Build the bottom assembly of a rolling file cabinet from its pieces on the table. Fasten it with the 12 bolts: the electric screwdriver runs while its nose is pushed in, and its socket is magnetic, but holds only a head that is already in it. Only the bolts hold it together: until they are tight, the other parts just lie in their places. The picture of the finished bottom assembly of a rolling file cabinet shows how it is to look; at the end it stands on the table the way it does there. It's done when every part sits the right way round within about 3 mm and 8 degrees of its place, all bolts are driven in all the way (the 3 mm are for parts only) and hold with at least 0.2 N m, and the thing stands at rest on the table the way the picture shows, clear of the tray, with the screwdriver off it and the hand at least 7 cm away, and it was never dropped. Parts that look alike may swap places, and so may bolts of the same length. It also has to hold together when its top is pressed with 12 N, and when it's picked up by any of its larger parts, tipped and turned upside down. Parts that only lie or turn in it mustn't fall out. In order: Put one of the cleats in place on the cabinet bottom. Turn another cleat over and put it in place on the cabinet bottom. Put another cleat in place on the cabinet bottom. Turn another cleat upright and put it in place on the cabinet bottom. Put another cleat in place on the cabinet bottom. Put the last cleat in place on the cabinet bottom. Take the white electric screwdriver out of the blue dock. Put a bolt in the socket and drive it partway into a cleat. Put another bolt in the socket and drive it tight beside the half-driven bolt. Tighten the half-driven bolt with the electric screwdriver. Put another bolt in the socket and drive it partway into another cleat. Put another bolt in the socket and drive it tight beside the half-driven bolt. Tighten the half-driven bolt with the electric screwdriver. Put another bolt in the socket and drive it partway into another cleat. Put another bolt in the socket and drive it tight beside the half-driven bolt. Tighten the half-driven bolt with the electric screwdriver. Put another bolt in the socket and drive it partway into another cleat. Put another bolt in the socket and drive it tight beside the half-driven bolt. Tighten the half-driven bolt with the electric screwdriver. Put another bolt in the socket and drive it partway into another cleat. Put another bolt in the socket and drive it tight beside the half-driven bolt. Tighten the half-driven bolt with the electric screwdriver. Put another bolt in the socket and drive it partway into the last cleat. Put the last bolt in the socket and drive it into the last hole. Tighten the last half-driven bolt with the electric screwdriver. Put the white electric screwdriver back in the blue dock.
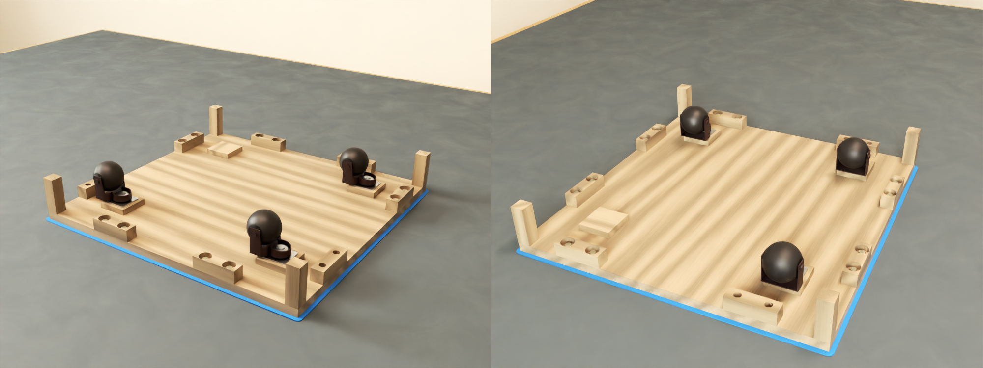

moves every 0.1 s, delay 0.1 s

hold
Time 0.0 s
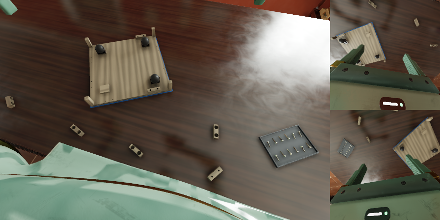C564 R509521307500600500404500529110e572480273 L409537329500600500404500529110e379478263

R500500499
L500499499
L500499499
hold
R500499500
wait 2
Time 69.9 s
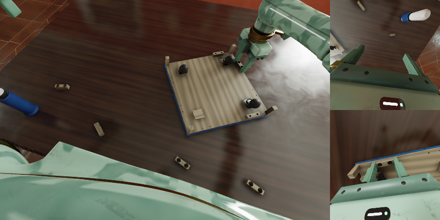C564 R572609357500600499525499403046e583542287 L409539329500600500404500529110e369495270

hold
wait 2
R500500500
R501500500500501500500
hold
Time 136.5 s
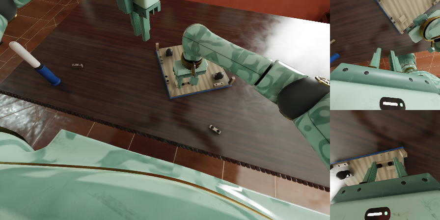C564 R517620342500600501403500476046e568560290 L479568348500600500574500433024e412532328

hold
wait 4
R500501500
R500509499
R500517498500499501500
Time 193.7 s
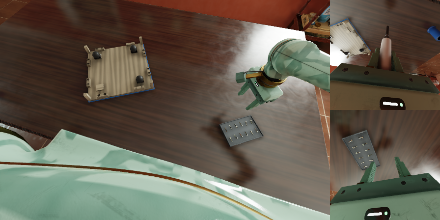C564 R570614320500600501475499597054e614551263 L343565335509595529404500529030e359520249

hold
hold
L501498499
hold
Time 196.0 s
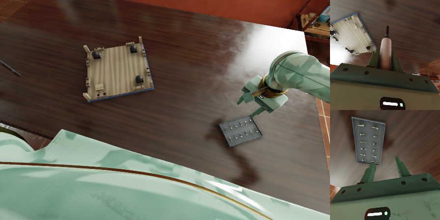C564 R572619313500600501433499575054e617554257 L364565342509595529404500529030e360518253

R503509484499469500500 L546498516
R504509484500469500460 L547497517
R505509483500470500460 L547498516
R504509483500470500460 L548498515
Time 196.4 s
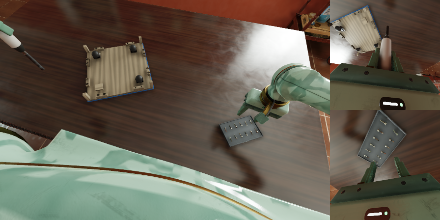C564 R574622306500600501407499538036e620556251 L384564349509595529404500529030e360519262

R503509483500470500488 L548499514
R503509483500471500500 L549499515
R503507486500476500500 L548499516
R502506489499481500500 L548499516
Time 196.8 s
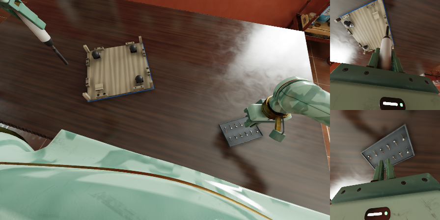C564 R575626299499600501400499496008e622557245 L405564356509595529404500529030e362525276

R500503492499488500500 L546498515501500500500e519518541
R500501495500494500500 L544497514
R500500498 L535496511
R500501499500499500500 L524498508
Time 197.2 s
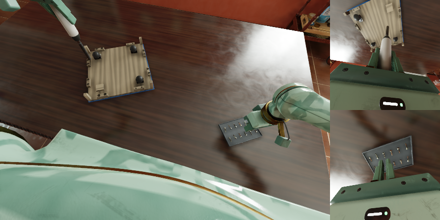C564 R576629297499600500402500480008e622558243 L424565362509595530404500529030e370534295

L514498506
L507498503
L503498500
hold
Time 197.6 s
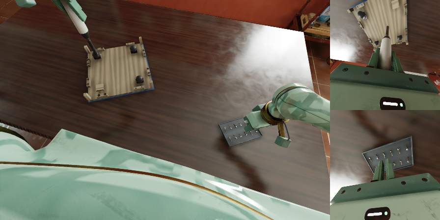C564 R576629297499600500402500479008e622559243 L429564365509595530404500529030e375537301

hold
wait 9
R500504499500499500500
R501511498500498499500
R501515497500498499500
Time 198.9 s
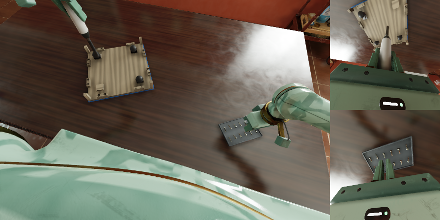C564 R576630297499600500402500479008e622559243 L429564365509595530404500529030e375537301

R501514498500498500500
R500510499
R500508500
R500506500
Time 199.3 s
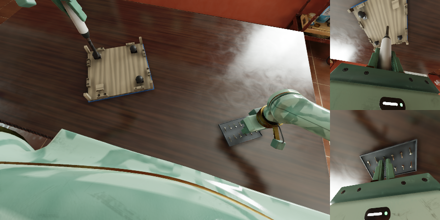C564 R576635296500600500403500476008e621561243 L429564365509595530404500529030e375537301

hold
hold
R500500499500500500497
hold
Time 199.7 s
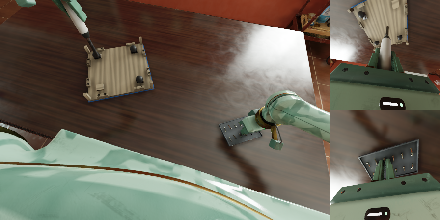C564 R576637296500600500403500477008e620562243 L429564365509595530404500529030e375537301

R500500500500500500497
hold
hold
R500500500501500500504
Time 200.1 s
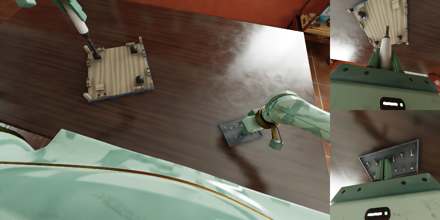C564 R576637296500600500403500477002e620562243 L429564365509595530404500529030e375537301

hold
R500500499500500500500
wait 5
R500500500500500500509
R500496500
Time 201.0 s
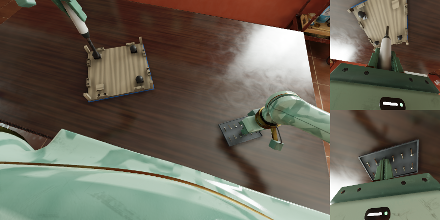C564 R576637296500600500403500476002e620562242 L429564365509595530404500529030e375537301

R500491500
R501489501500500500509
R501491501
R500495500
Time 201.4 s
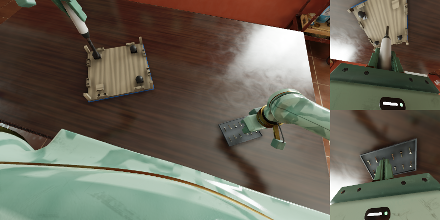C564 R576634297500600500403500477002e621561243 L429564365509595530404500529030e375537301

hold
hold
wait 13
R499498500501501500500 L501498499
R495492503501504503500 L503498498
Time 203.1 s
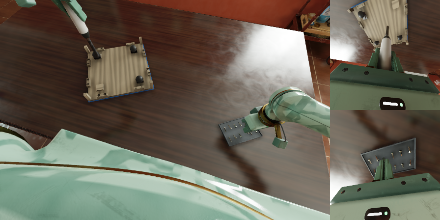C564 R576633297500600500403500477003e621560243 L429564365509595530404500529030e375537301

R489486508502509507500 L507499497
R478484516502517513500 L513499496
R469486522502524518500 L520500494
R464489525501527521500 L527500492
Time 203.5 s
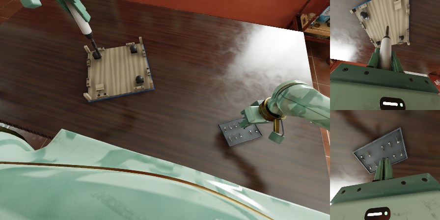C564 R569627302487599504401487495003e621560244 L433564364509595530404500529030e376537303

R463491524499528523500 L532500491
R462492524497528525500 L535500490
R463493524496528526500 L536501490
R462495524493527526500 L536500490500501500500
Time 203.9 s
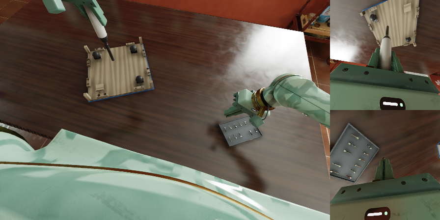C564 R553624312458590512417456534003e618563247 L447565360508595530404500529030e382538309

R461496524491525526500 L535499490
R459496524489523527500 L534500490
R459494524488522528500 L533501490
R459494523486521528500 L534501491
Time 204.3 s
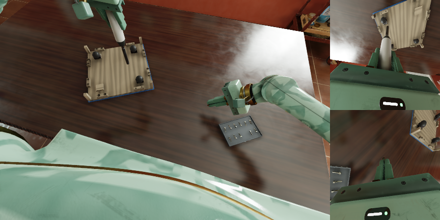C564 R537622323432571520456439566003e612571250 L462566356508595530404499529030e392538317

R459494522484519528500 L536500491
R458493521482517529500 L536500490
R458493521481514529500 L535500489
R458494521480512529500 L534500489
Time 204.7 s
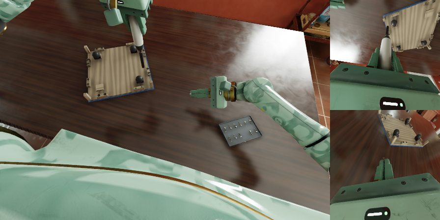C564 R520619333414544525500450586003e601581254 L477566352508595530404499529030e403537324

R458495521480510529500 L532500491
R460495521481508528500 L528501492
R464494519482505525500e452518512 L523500493
R472494514486503519500 L516500494
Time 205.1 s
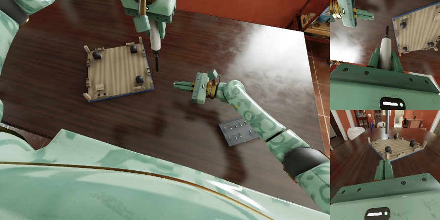C564 R503617342405514528526482595003e582590260 L490567349508595530404499529030e415535329

R480496509491502512500e470508505 L511500496
R488496506495501507500 L508499497
R492498503497500504500 L505499497
Re493502500
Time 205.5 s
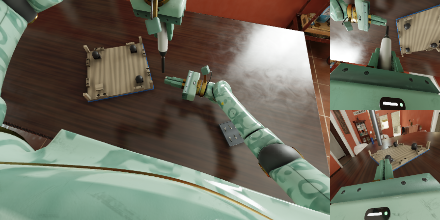C564 R496615346404501529529499596003e569593263 L494567347509595530404499529030e420534330

R499499500 L501499499
hold
hold
hold
hold
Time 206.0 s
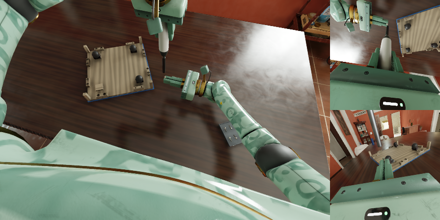C564 R495614346404501529529499596003e567593263 L495567347509595530404500529030e421533330

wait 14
L501502500
L503508501
L504512501
L503512501
L501510500
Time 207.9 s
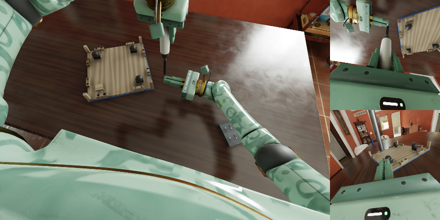C564 R495614346404501529529499596003e567593263 L496570347509595530404499529030e421536330

L500506499
L500504499
L500503499
L500502499e501506499
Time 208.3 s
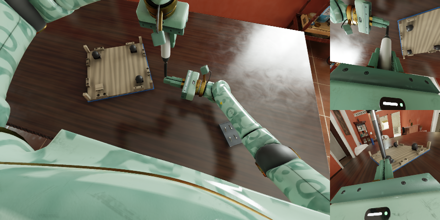C564 R495614346404501529529499596003e567593263 L496574348509595530404500529030e422539330

R500498500500500501509 L499503498
L500504498
L500505499
L500504499
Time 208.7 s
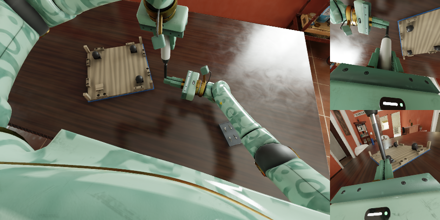C564 R495615346404501529529500596003e567593263 L496575347509595530404500529030e422541330

R499497499
L500502498
L501502498
L501501498
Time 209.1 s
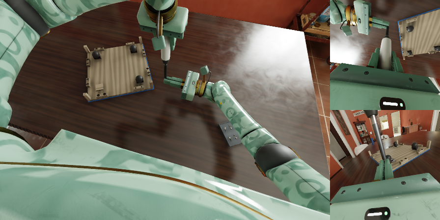C564 R495615346404501529529500596003e567593263 L496576347509595530404499529030e422541330

L500498499
L499497500
hold
hold
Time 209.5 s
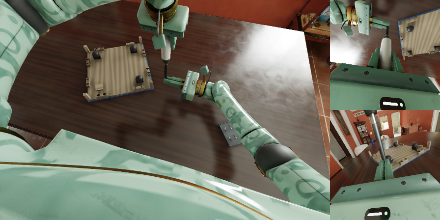C564 R495615346404501529529500596003e567593263 L497575347509595530404500529030e422540330

hold
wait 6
L499497499
L499491499
L500486499
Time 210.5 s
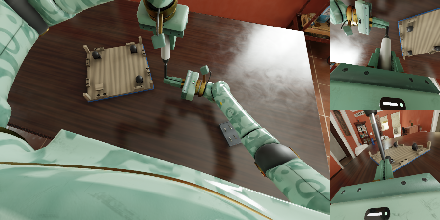C564 R495614346404500529529500596003e567593263 L496575347509595530404500529030e422540330

L501483499
L501484500
L500486499
L500489499
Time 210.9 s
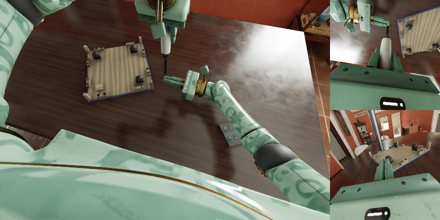C564 R495614346404500529529500596003e567593263 L496569347509595530404499529030e422535331

hold
L500497499
hold
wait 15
L499502499
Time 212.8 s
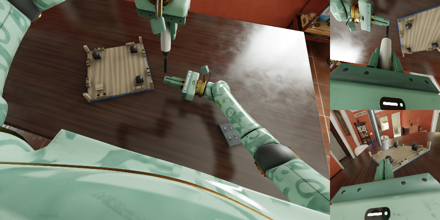C564 R495614346404500529529500596003e567593263 L496567347509595530404500529030e422533331

L499510498
L498515498
L498515499e498515499
L498512500
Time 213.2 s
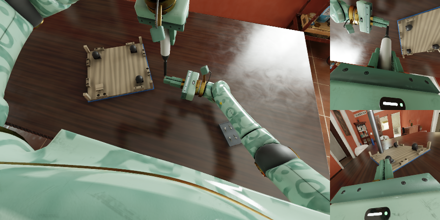C564 R495614346404500529529500596003e567593263 L496571347509595530404500529030e421536330

L500508500
L500505500
L500504499
L500504499
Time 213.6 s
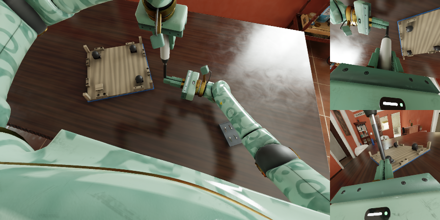C564 R495614346404501529529500596003e567593263 L496575347509595530404500529030e421540330

L500505500
L500506500
L499504499
L498503498
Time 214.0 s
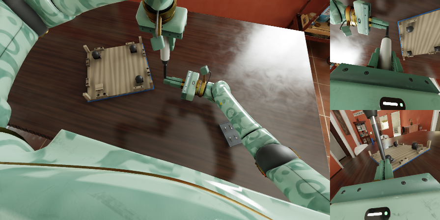C564 R495615346404501529529500596003e567593263 L496576347509595529404500529030e421541330

L499502498
L500502498499500501500
L501502499
L502501499
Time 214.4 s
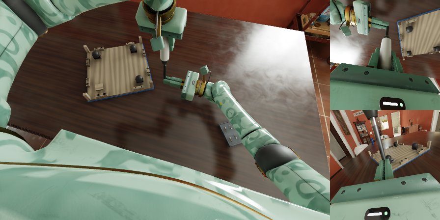C564 R495615346404501529529500596003e567594263 L496576347508595530404499529030e421541330

R500497500 L501498499
L500497499
hold
hold
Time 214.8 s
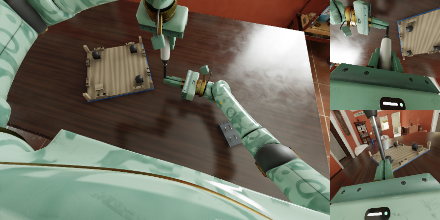C564 R495614346404501529529500596003e567593263 L496575347508595530404499529030e421540330

L500500499
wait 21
R500499500500500500517
hold
hold
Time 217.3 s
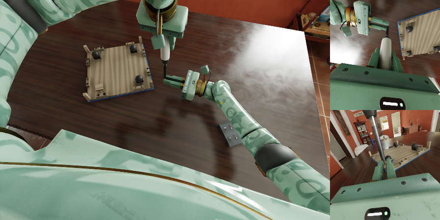C564 R495614346404501529529500596020e567593263 L496575347508596528404499529030e421540330

hold
R501500498 L500496500
R508501496 L500489500
R517501494502500498500 L497482502
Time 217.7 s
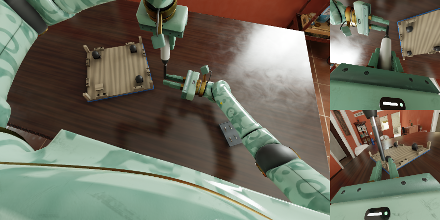C564 R495614346404501529529500596020e567593263 L496575347508595529404499529030e422540330

R525503489507500492500 L485486512
R530506485512499485500 L471494522e476507493
R530507483517497479500 L462502527
R530505483520495474500 L458506527
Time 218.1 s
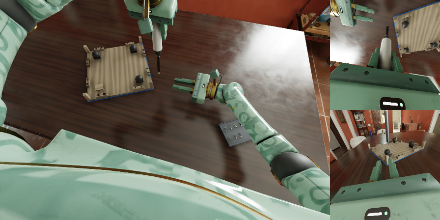C564 R506616341405512529527484595020e576594258 L488571354509595529404500529030e416538329

R530505482522492472500 L456508527
R531505482521490472497 L455507527
R531505481520488472509 L456506527
R530505481520486472497 L458506528
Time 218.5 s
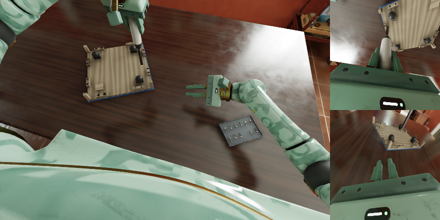C564 R519618333413541527502448586018e592589252 L469575366509595529404500529030e403543323

R530505481519483472500 L459506529
R529504482517481473497 L458506531
R528504482515480473500 L457506530e489507491
R527504482514478473497 L456506530
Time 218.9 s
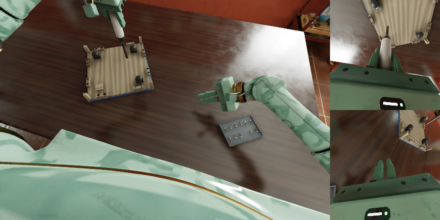C564 R532620326429566522459435564011e604582249 L451578379509595529404500529030e395545318

R526504482512476474500 L458505529
R525505481510475475504 L459505529
R526506480508474475500 L459505530501499500500
R526506479506473476500 L460506531
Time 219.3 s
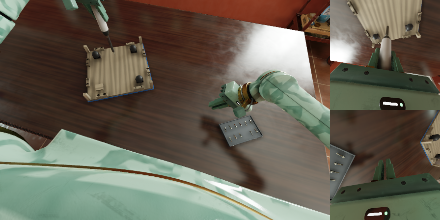C564 R542623317451586515420449532008e610574250 L433581392509595529404500529030e392547316

R526507479504471476500 L459506530
R525507479502471477500 L458505529
R525506480500472478500 L460503527
R523505482499473480500 L465502524
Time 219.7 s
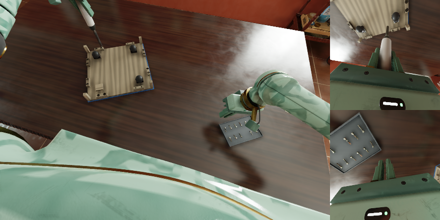C564 R553626309479598506402479492008e613569251 L415584404509595529404500529030e396547318

R518505486498479485500 L476501517
R512504490497486490500 L486499510
R507503493498492494500 L493498505
R504501496499495497500 L496498502500500500500
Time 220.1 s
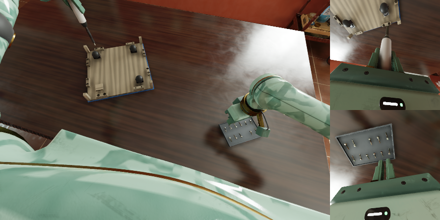C564 R560628303497600501406498466008e613567253 L405585411509595529404500529030e402543323

hold
R501500499
R500500499500500499500 L500498500
hold
